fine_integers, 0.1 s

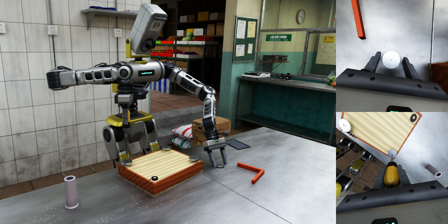R 353 -316 263, 0 1 -100, 71 -70 -1, 31. L 580 80 16, 48 -12 -87, -26 -96 -1, 60. Base. Camera 1261 -963 587, -69 68 -25, 70 71 2
35322,-31597,26345,-28937,-12040,-38,3085,57968,8025,1636,29526,-3973,7831,6026,0,0,0

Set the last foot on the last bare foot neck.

35306,-31585,26442,-28938,-12035,-40,2,57957,8036,1683,29480,-3947,7850,6026,0,0,1
